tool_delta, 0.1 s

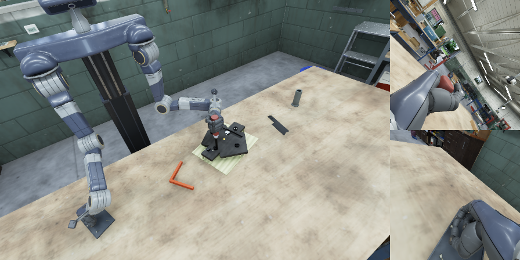R -580 822 319, -14 96 -26, -90 -2 44, 0, tips 18 39 105, 20 52 107, 6 44 64, -10 41 57, -21 40 52. L -22 564 617, -69 -14 -71, -73 9 68, 0, tips 36 -63 102, 20 -35 72, 6 -34 71, -9 -31 65, -22 -30 63. Base. Camera 829, -8 68 73, 99 12 0

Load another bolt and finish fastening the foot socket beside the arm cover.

R500499499500500500500t501504498i500496498m500501499r500500500l500501499 L496500499500502499501t498498499i502491484m500488488r498487489l501490485 B500500500
